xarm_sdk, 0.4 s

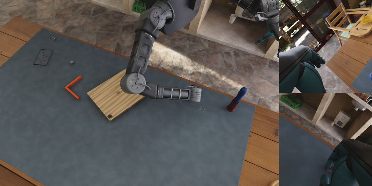R 320 -166 21, -6 0 -100, -31 95 2, 8, tips 18 31 107, 18 63 107, 6 43 74, -10 40 66. L 517 73 416, 0 0 -100, -100 0 0, 96, tips 15 12 123, 21 -106 124, 4 -106 125, -13 -107 122. Base. Camera 613 -894 1172, -39 38 -84, 70 72 0
right.set_servo_cartesian([320.2, -165.7, 20.7, 178.7, -3.1, -162.1])
right.set_gripper_position(67)
right.move_thumb(17.8, 30.7, 106.6)
right.move_index(17.8, 63.4, 107.4)
right.move_middle(6.2, 43.1, 74.0)
right.move_ring(-9.9, 40.0, 65.8)
left.set_servo_cartesian([517.0, 73.2, 415.7, 180.0, 0.1, -89.9])
left.set_gripper_position(850)
left.move_thumb(15.1, 12.0, 123.1)
left.move_index(21.1, -105.7, 124.2)
left.move_middle(4.0, -106.2, 125.3)
left.move_ring(-12.5, -106.9, 121.5)
base.move(0.0, 0.0, 0.0)

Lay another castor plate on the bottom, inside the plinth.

right.set_servo_cartesian([338.0, -123.1, 21.2, 179.7, -0.4, -163.5])
right.set_gripper_position(68)
right.move_index(17.7, 62.6, 107.3)
right.move_middle(6.2, 43.2, 74.2)
right.move_ring(-9.9, 40.3, 65.4)
left.set_servo_cartesian([516.8, 73.2, 415.6, 180.0, 0.1, -89.9])
base.move(-0.1, 0.1, 0.0)
